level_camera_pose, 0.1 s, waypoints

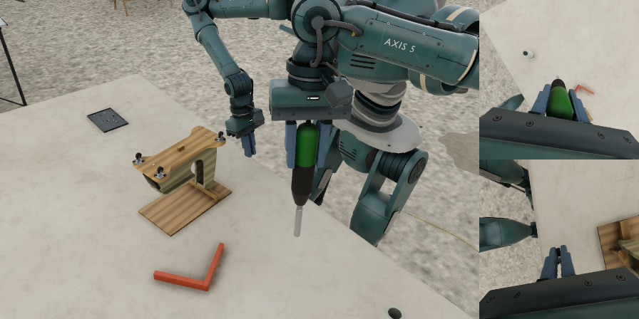R 31 714 1002, 17 98 -13, -71 3 -71, 8. L 100 376 510, 1 99 -14, -100 1 -3, 34. Base. Camera 800, 0 60 80, 100 0 0
R508679501517598487429503429008 L525594377501599486400501497034 B500500500

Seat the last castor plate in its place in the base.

R504669507545583467431509428000 L525594378501599486400501497000
